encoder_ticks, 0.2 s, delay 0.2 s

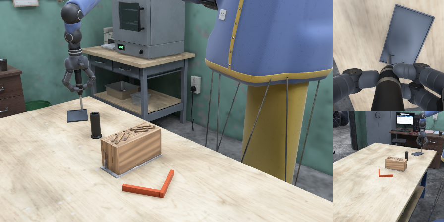R joints 109 52 -128 106 -69 3 136, 705 -428 119, -3 -7 -100, 100 8 -4, 15, tips 0 -23 159, 15 15 158, -15 13 159. Torso joints 716. Base. Camera 939 1100 593, -39 -85 -37, -91 41 0
3286,2640,588,3254,1261,2087,3595,15,0,-23,159,15,15,158,-15,13,159,716,0,0,2048

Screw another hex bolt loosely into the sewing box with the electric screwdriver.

3287,2628,582,3270,1276,2069,3422,0,0,-12,153,15,6,152,-15,5,156,719,0,0,2048
